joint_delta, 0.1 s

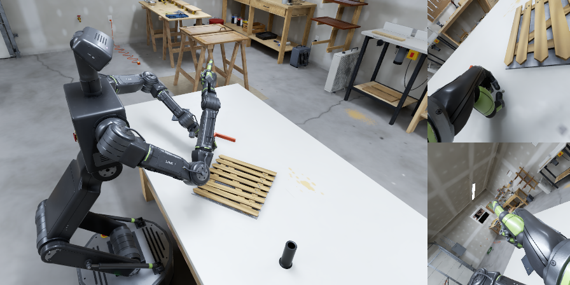R joints 51 13 -36 101 77 -33 65, 493 106 438, -26 96 11, 96 24 15, 0, tips 67 94 79, 22 35 66, 6 32 58, -12 29 54, -27 35 68. L joints 76 28 -108 93 34 -45 75, 524 46 5, 1 -6 -100, -94 34 -3, 0, tips 17 -37 107, 19 -57 108, 7 -44 74, -10 -40 66, -21 -39 60. Torso joints 396. Base. Camera -54 -1002 942, 41 70 -59, 88 -48 4

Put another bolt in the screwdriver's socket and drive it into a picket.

R502501500500499498501501t498501500i500502496m500504498r500503497l500501497 L492498501495492502503501t500500500i500500500m500500500r500500499l500500500 B500500500
